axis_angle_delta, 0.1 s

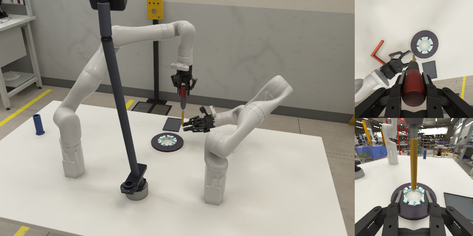R 452 -122 100, -34 92 -19, 94 34 0, 44. L 442 -100 309, 0 1 -100, 17 99 1, 34. Camera -1001 -411 991, 85 20 -49, 24 -97 2

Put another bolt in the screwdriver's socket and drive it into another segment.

right position: 0.1 -0.1 -1.4; rotation: -0.94 -0.33 0.00 3.0; gripper: 7.3
left position: -0.1 0.4 0.0; gripper: 2.4
